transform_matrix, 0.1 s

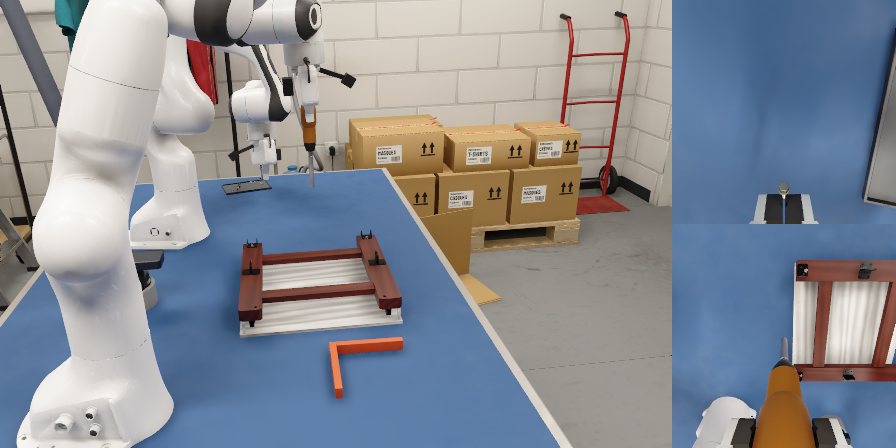R 401 168 347, 3 0 -100, 0 -100 0, 35. L 285 632 66, -1 -27 -96, -23 94 -27, 2. Camera 319 -1138 618, 9 92 -38, 99 -11 -3
right matrix: 1.000 0.000 0.026 0.401 0.000 -1.000 -0.004 0.168 0.026 0.004 -1.000 0.347; gripper: 0.035
left matrix: -0.974 -0.228 -0.008 0.285 -0.218 0.937 -0.274 0.632 0.070 -0.266 -0.962 0.066; gripper: 0.002

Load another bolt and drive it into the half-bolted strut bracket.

right matrix: 1.000 0.000 0.026 0.401 0.000 -1.000 -0.003 0.168 0.026 0.003 -1.000 0.349; gripper: 0.000
left matrix: -0.945 -0.328 -0.002 0.317 -0.306 0.882 -0.360 0.606 0.119 -0.339 -0.933 0.073; gripper: 0.000
